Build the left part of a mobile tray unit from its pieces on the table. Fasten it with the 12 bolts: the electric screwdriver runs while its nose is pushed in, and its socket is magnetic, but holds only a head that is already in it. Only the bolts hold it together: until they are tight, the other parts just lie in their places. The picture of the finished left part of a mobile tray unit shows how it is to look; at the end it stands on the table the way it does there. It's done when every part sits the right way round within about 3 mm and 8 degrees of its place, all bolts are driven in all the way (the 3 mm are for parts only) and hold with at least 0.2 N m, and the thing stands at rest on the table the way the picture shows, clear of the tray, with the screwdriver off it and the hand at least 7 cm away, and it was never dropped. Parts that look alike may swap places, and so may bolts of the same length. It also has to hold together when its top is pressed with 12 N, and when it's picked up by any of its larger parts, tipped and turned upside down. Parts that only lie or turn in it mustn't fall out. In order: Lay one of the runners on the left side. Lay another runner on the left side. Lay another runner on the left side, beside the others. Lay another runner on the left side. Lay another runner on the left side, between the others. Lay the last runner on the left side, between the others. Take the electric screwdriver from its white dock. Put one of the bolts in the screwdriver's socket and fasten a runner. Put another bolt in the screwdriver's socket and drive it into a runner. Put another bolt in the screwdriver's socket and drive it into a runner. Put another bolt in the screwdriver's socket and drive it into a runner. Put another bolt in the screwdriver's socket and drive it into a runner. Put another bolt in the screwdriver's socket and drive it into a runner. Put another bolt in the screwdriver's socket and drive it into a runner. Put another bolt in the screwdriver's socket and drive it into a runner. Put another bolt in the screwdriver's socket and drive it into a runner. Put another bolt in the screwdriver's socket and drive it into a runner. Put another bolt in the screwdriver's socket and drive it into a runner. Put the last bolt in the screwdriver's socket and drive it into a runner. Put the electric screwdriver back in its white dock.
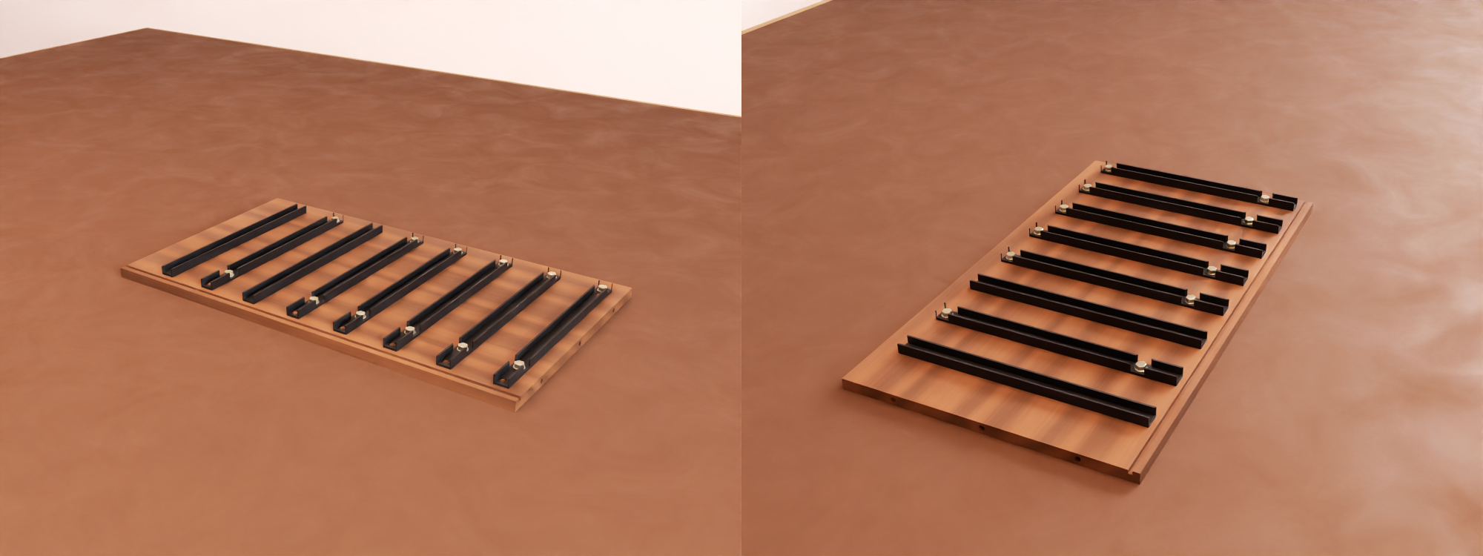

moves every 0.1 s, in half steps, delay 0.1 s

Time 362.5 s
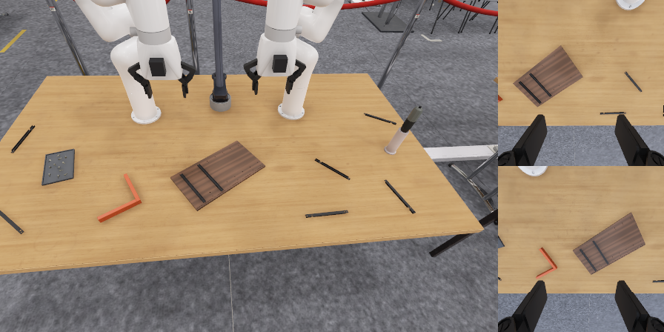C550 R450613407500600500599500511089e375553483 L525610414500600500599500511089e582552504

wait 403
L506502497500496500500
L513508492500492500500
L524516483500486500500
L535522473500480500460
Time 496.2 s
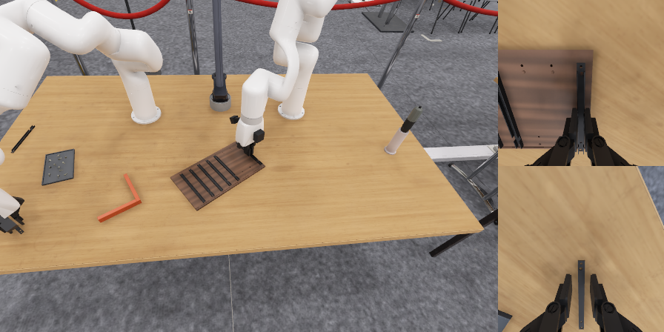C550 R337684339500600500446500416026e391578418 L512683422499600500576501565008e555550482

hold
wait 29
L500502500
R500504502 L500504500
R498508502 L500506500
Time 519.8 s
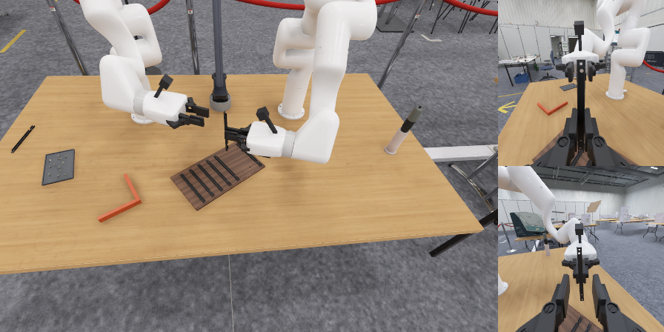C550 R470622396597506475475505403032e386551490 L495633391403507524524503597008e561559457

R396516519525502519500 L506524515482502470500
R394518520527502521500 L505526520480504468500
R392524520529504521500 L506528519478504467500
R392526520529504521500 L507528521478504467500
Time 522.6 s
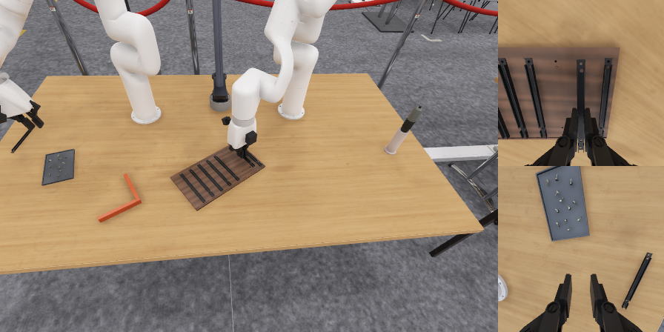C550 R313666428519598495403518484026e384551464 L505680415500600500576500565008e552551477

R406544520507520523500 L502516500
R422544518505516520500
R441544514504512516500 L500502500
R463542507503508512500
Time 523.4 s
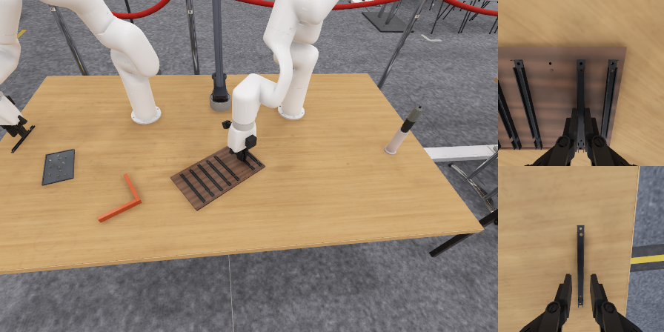C550 R291683434500600500400500501026e373559447 L505683415500600500576500565008e551552475

R500504498
hold
hold
hold
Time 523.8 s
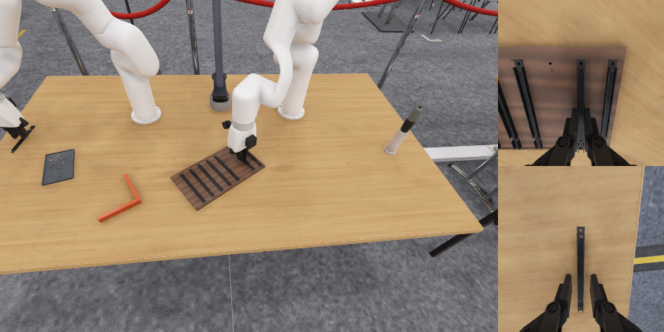C550 R290684433500600500400500501026e373560447 L505683415500600500576500565008e551552475

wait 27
R500502500
R500508500 L502502500
R500512500 L502504500
R500512500 L502506500
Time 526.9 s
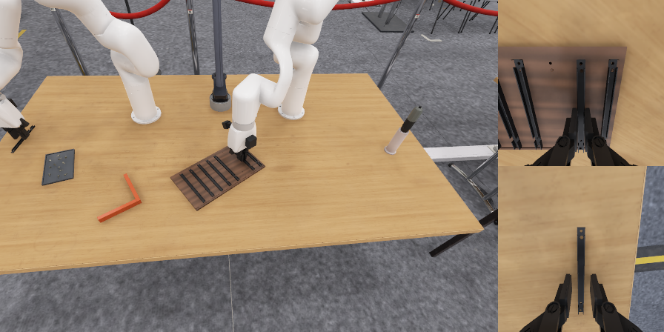C550 R291685433500600500400500501026e372560447 L505684415500600500576500565008e551552475

R500508500 L500506498
L500506498
R500502502
R500502502500500500474 L500504500
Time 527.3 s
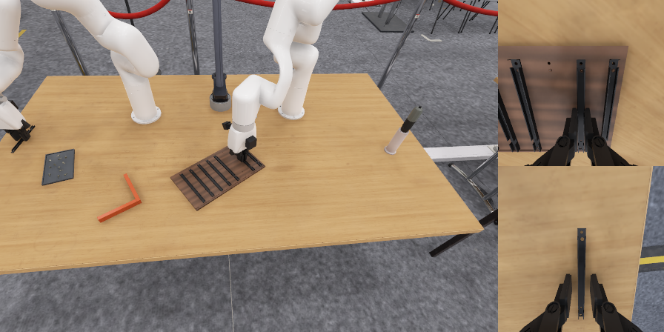C550 R291686433500600500400500501026e372561446 L505684415500600500576500565008e551552474

hold
hold
hold
hold
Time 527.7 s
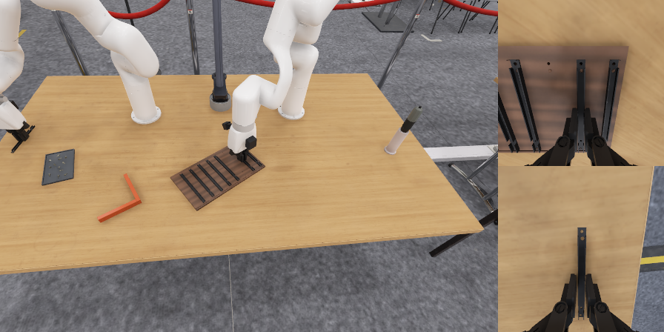C550 R291686433500600500400500501009e372561446 L505685415500600500576500565008e551552474

hold
hold
hold
hold
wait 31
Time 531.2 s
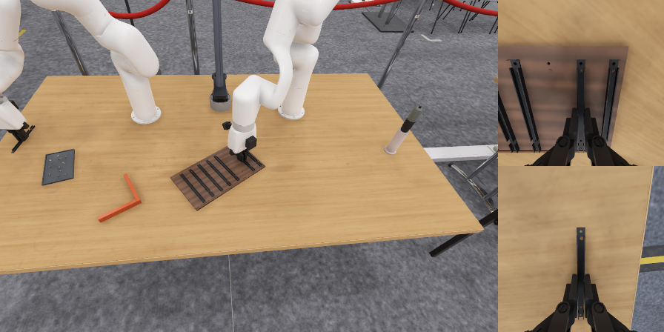C550 R291686433500600500400500501009e372561446 L505685415500600500576500565008e551552474

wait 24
R500498500 L500502498500500500515
R498494500 L500502500500500500514
R498488500
R502476500500502500500 L500496500
R508464499500504500500 L500488500
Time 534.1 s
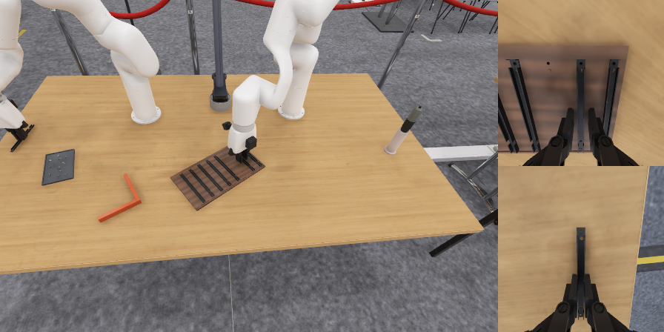C550 R291684433500600500400500501009e373560447 L505685415500600500576500565022e551552474

R518448496500508500500 L502476500500498500500
R528438494502514500500 L506466503500496500500
R541424491502520500500 L519456504500492500500
R557418491500526498500 L533452506500486500500
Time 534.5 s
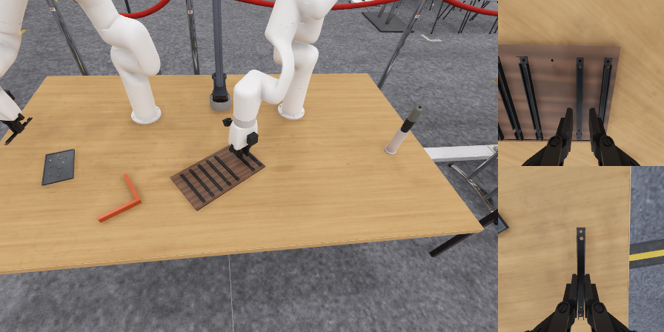C550 R296671432499600500401499511009e382553458 L507678415500600500574500567023e554550481

R568414493500530498500 L553448507500478500500
R574418497502532498500 L568448510500470500533
R580414492502534498500 L582444510500464500500
R581420490502532498500 L587444515502464500500
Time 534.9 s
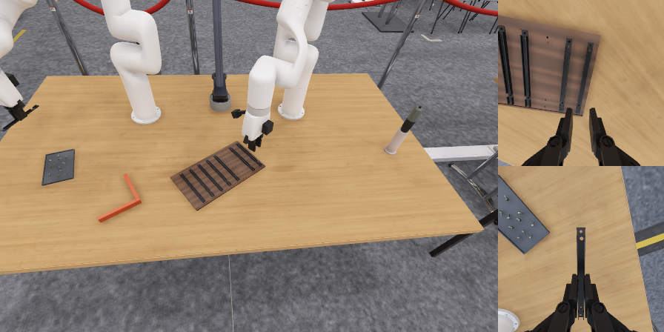C550 R311653431500600500406500534009e391550488 L521667417500600499559501581031e561548497

R584424491502532500500 L597442514502462500500
R586432493502534498500 L597442514502462498500
R594438490502534498500 L600446511502460498500
R595448488502532498500 L594450510502462500500
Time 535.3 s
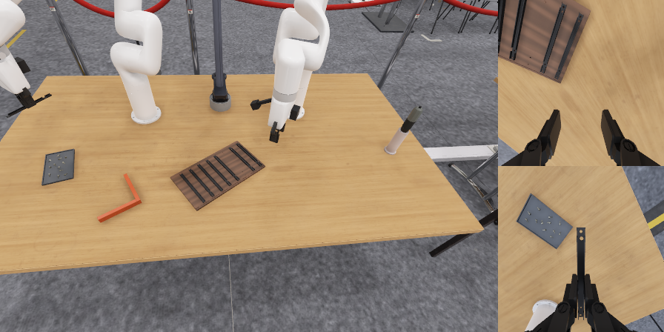C550 R329638429499600499417500555009e401554506 L541655420500600499535501594056e566551515

R599458487502532498500 L596450512502462500500
R601464489500534498500 L594446512502462498500
R605474489500532498500 L594450512502462498500
R611480488502532498500 L598454512502460498500
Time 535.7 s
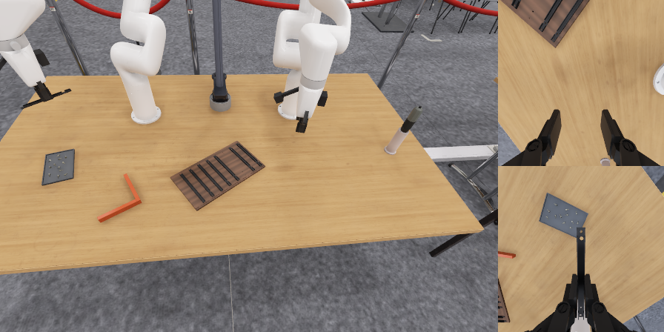C550 R351631426499600499432500574009e409560516 L561644423499600499507501600056e565556527

R611496488502534498500 L598458510502462498500
R613510486500534498500 L600460509502460498500
R607522484500532498500 L598462510502462500500
R607526482500532498500 L604462513500460500500
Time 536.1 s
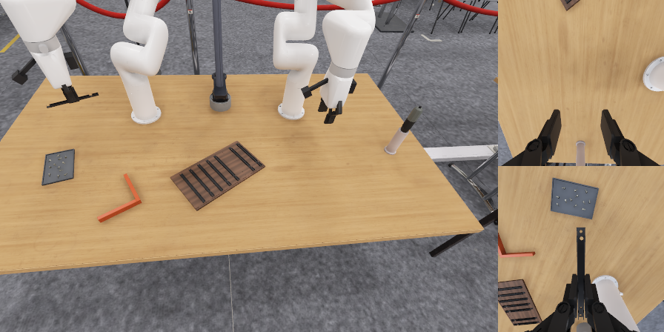C550 R374632423499600500452500588009e414566522 L581636425499600500479500598056e561557529

R605532485500534498500 L604466511500462498500
R609538486500534498500 L606468509502462498500
R608546492500532498500 L602470511502462500500
R606548495500532498500 L603472517500462500500
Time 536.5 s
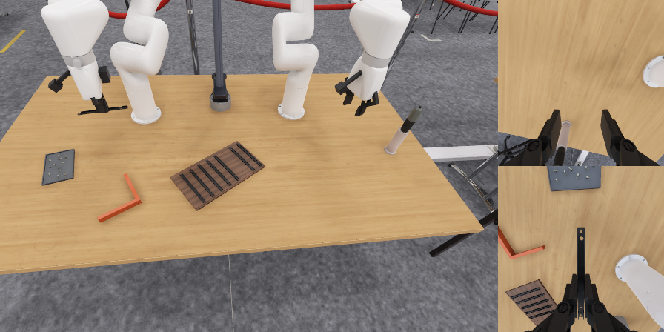C550 R395639420499600500474500597009e416569525 L603629427499600500453500588056e559555524

R604550493500534498500 L607474519500460498500
R599548489500534498500 L605478517502462498500
R601550489499532496500 L605480515502462500500
R605548489498532496500 L602484513500462500500
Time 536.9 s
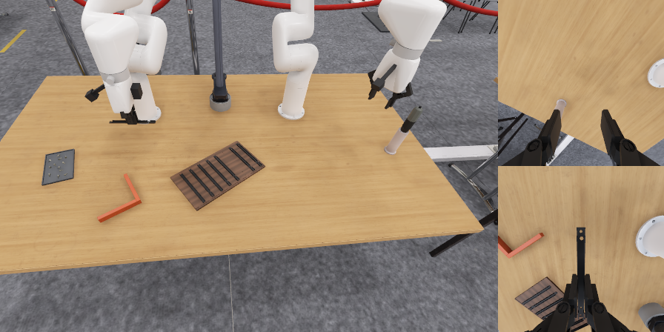C550 R416649419499600501498499600009e415566523 L625624431499600500430500572056e560551516

R608550490498534498500 L604486511500462498500
R606550491498534498500e512472454 L604488511500462498500
R606550491500532498500 L602488511500464500500
R605546489500532498500 L599492514500466500500
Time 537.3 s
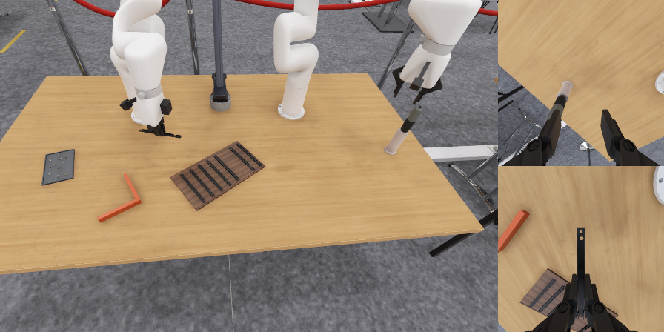C550 R438660416499600501522500598009e417560513 L647621434500600500413500550056e566549503

R607542486498534498500 L580506510500472500500
R609536486498534498500 L560522509500478498500
R612534490500532498500e529482424 L539540503500486498500
R608532490498532496500 L520552501500494500500
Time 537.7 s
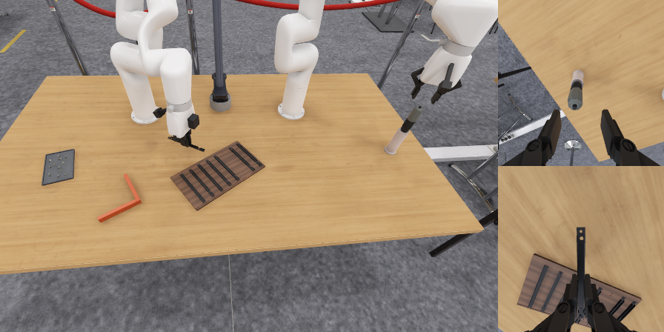C550 R460668414498600501545500589009e422555497 L660625435500600500406500534056e571549493

R607528488498532496500e543504444 L506564501500498500500
R611522486498532496500 L502564502
R613520488500532498500 L500556502
R602520491500530498500 L500542500
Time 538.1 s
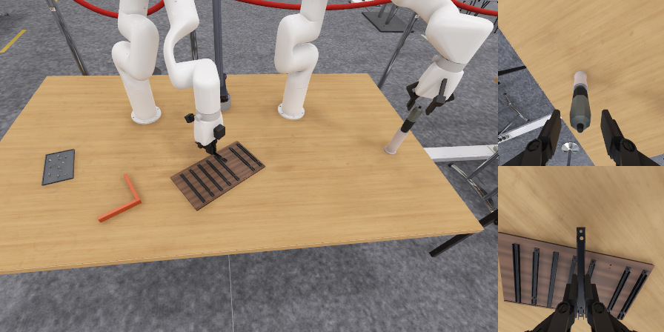C550 R482673411498600500565501576009e435559489 L661638436499600500406499533056e573549489

R590520493499524496500 L502528500
R570524493499520496500 L500520500
R543530492500514498500
R526534497
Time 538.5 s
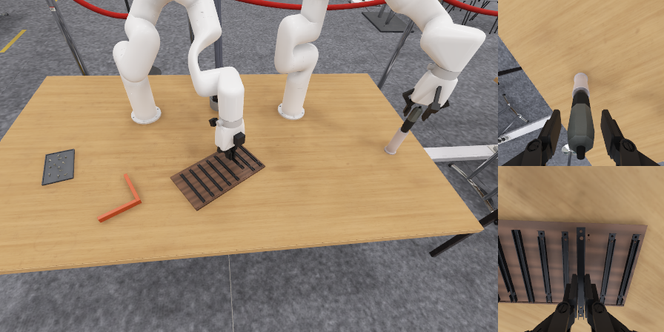C550 R497678409499600500576501565009e447567488 L662642436500600500406500533056e574550488

R510528501500502498500 L500500500
R504522499
R502516502
R500510502
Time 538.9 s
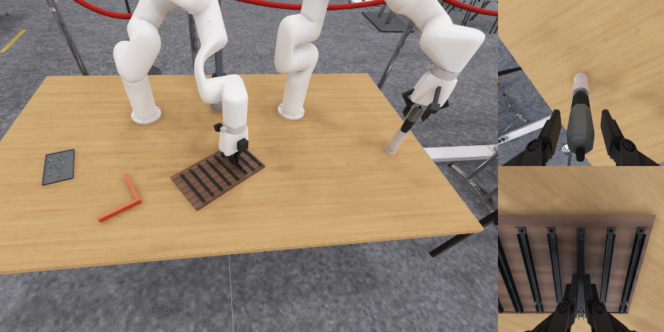C550 R498683410500600500576500565009e450570488 L662642436500600500406500533056e574550488

R500504498
hold
hold
hold
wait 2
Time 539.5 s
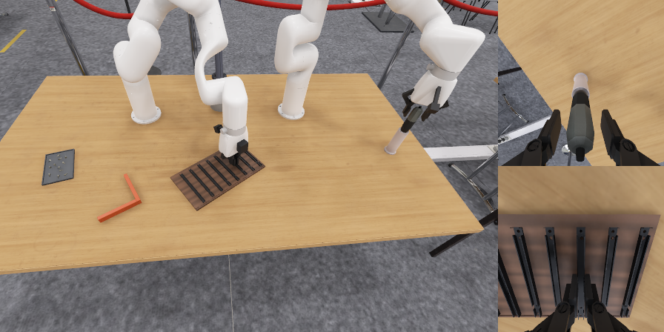C550 R498684409500600500576500565009e450570488 L662642436500600500406500533056e574550488

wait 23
L500504500
R502502500 L500510500
R502504500 L500514500
R500506500 L500512500
L500508500
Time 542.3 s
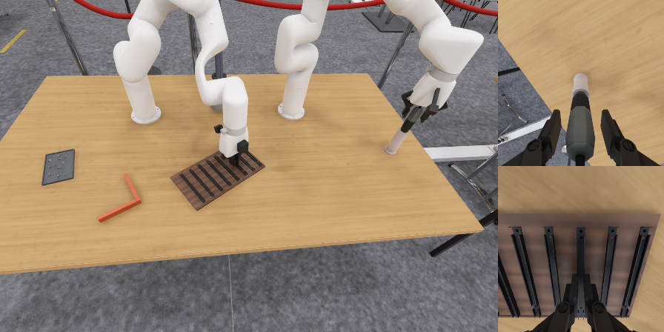C550 R498684409500600500576500565009e451571488 L662644436500600500406500534056e574550487

R498504500 L500506498
Re499498494
hold
R500504500
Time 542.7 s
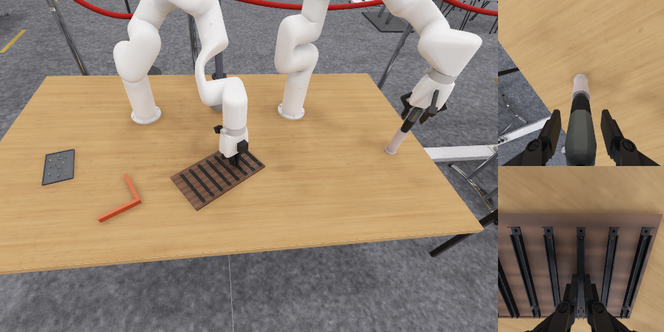C550 R498684409500600500576500565009e450570487 L662645435500600500406500533056e574550487

R500504500 L500500500500500500460
L500500500500500500460
L500500500500500500460
L500500500500500500460
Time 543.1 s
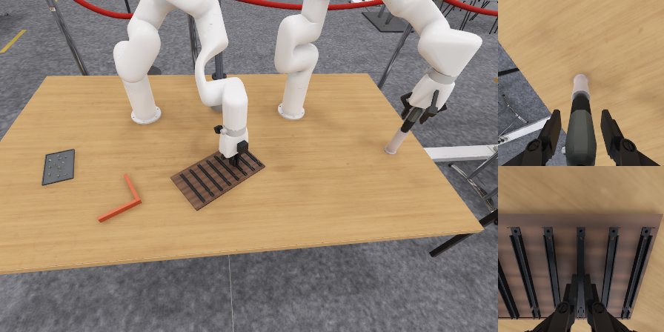C550 R498685409500600500576500565009e451570487 L662645435500600500406500533049e574550487

L500500500500500500460
L500500500500500500464
hold
hold
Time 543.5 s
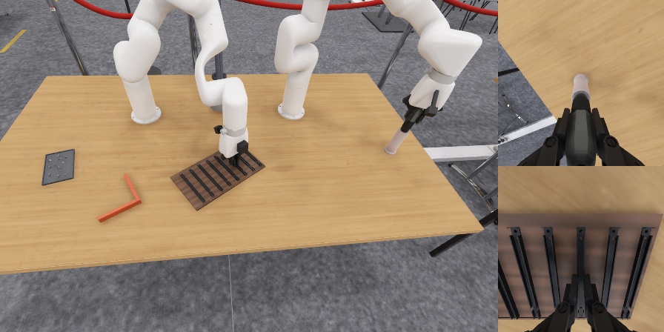C550 R498685409500600500576500565009e451570487 L662645435500600500406500533029e574550487

hold
hold
hold
hold
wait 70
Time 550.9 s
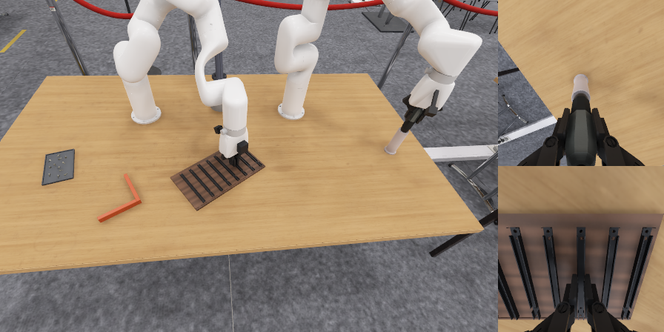C550 R498685409500600500576500565009e451570487 L662645435500600500406500533029e574550487

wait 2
R500502500500500500514 L500496502
L502486502
R500500500 L502468502
R500496502 L504444499
R500488502 L504424499
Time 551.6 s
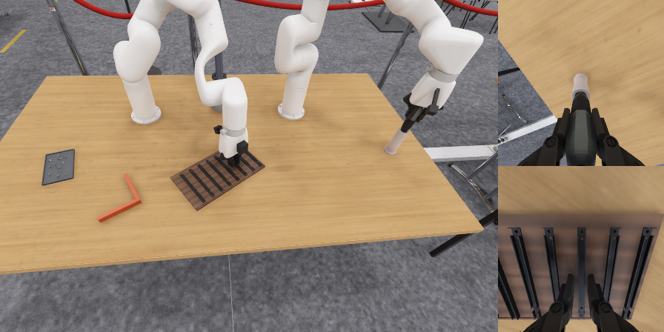C550 R498685409500600500576500565023e450570487 L662641436500600500406500533029e573549489

R498476500 L500416500
R488468500 L498412502
R470464502 L498410500
R447464499500500500488 L492416499
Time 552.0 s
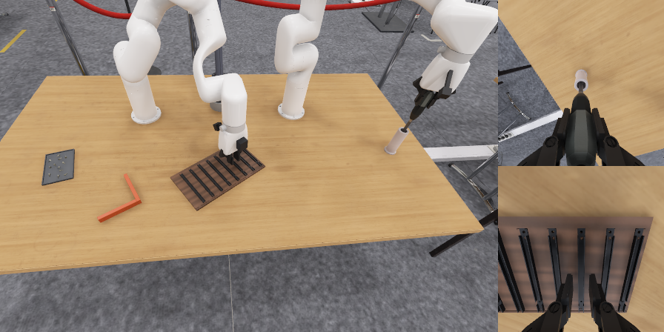C550 R496680410500600500576500565023e446567488 L662624436500600500406500533029e571549493

R427470499e446460501 L479428493500498500500
R409478499 L458448485502494500500
R398484503 L433462478500490500500
R392488506 L412478473500488500500
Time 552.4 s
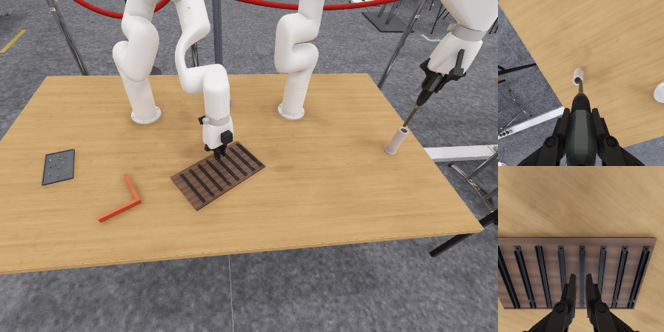C550 R480674410501600500576500565011e433558489 L655610434500600500405500530029e568549498

R388490504 L399490468500486500500
R385490502 L390496462500484502500
R392490504502500502500 L395498469500484502500
R392490504502502502500 L395494471500484500500
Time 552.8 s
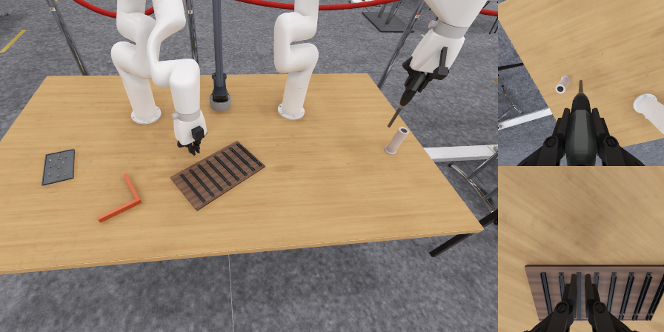C550 R456672411501600500576500565011e424555496 L634608427500600500402500519029e562550508

R389492502504504503500 L394496473500484500500
R385492500506506503500 L394498473500484500500
R389494502507508505500 L398502477500486502500
R388496504509508505500 L396502477500486502500
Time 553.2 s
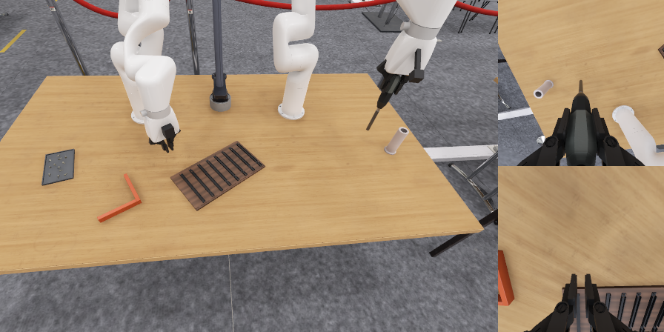C550 R433670411499600503578498562011e423557501 L612608422501600500400501508029e558551515

R389500502509508507500 L400500476500484500500
R383500499509510507500 L397500471500484500500
R381500499511510507500 L399500470500484500500
R385498499509508507500 L400498472500486502500
